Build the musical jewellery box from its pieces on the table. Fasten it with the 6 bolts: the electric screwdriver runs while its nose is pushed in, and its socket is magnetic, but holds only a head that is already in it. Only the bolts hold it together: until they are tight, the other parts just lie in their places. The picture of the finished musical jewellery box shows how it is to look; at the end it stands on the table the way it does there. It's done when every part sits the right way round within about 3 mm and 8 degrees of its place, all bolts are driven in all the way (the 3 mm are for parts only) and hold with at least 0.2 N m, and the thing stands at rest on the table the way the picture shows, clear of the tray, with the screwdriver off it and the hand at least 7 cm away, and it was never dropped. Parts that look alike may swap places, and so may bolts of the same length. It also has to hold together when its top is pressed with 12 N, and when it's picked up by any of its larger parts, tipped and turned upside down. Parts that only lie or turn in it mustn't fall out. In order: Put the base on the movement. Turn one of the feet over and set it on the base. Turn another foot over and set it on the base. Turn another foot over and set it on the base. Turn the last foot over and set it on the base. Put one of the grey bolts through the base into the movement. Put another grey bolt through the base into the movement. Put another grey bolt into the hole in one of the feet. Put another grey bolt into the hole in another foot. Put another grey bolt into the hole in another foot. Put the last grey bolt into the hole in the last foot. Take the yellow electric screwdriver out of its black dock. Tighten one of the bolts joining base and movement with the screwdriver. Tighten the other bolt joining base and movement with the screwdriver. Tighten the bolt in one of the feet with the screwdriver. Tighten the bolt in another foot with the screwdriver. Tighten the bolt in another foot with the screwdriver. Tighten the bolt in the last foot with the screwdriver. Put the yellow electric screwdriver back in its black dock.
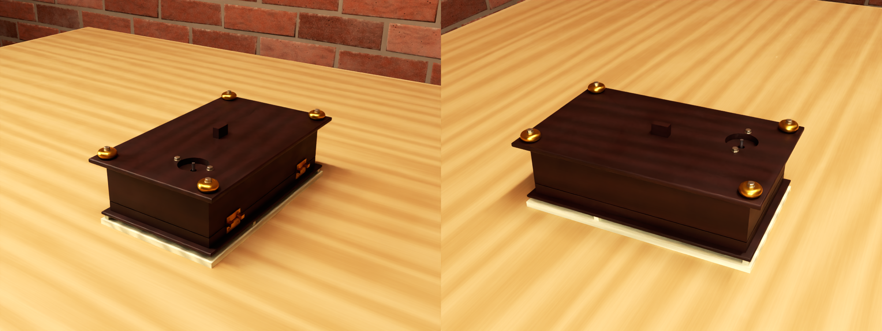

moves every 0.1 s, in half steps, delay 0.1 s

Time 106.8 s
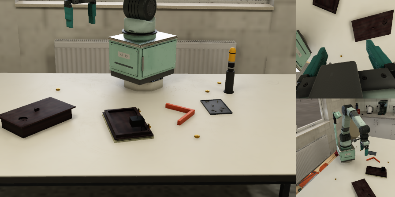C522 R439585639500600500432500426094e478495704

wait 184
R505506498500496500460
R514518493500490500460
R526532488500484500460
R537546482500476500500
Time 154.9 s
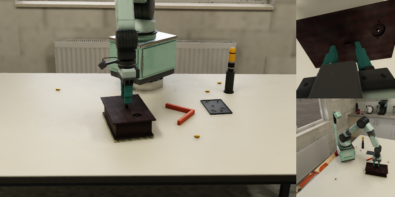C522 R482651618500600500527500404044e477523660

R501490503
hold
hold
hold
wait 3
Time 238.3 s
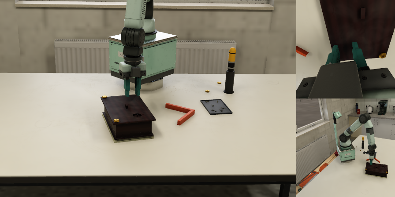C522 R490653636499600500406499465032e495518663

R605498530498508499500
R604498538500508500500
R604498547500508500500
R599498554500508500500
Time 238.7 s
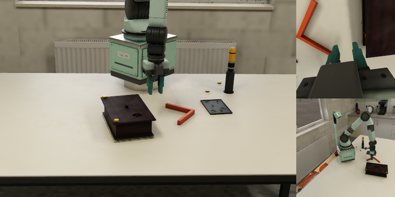C522 R512653643500600500404500471032e511516668

R596500559501508498500
R591500561501508498500
R590498563500508500500
R589500565500508500500
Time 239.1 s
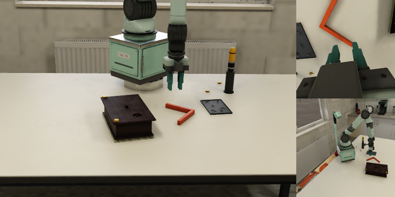C522 R532652656500600500403500476032e526515676

R590502567500508500500e572502563
R584504569500508500500
R581506572501508498500
R576510578501508498500
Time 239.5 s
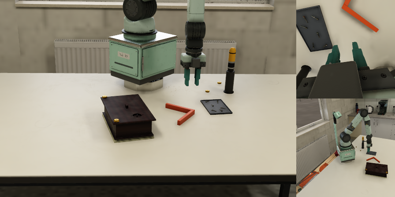C522 R548653668500600499402500482032e541515689

R570512580500508500500
R563516586500508500500
R554520592501508498500
R542524598501506498500
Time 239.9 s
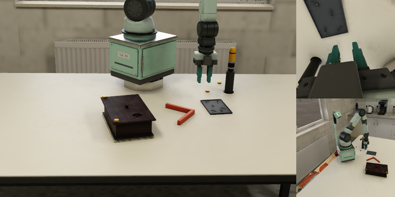C522 R563655685500600499401500488032e552518703

R533526598500506500500
R527530593500506500500
R522532575
R515536547503502499500
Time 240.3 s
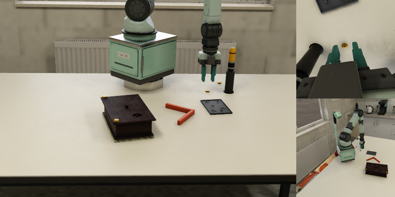C522 R571662707500600499400500493032e560522714

R506536520
R501524503
R500508500500500500500
hold
